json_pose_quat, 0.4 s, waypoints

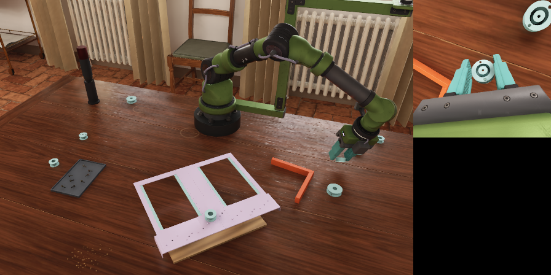R 99 432 802, -24 -30 -92, -45 88 -17, 40. Camera 1028 359 1478, -76 -30 -58, -35 93 -1
{"arm": {"position": [0.099, 0.432, 0.802], "rotation": [0.152, 0.217, -0.956, 0.124], "gripper": 0.040}}

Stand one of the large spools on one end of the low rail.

{"arm": {"position": [0.090, 0.430, 0.798], "rotation": [-0.050, 0.180, -0.980, 0.065], "gripper": 0.038}}
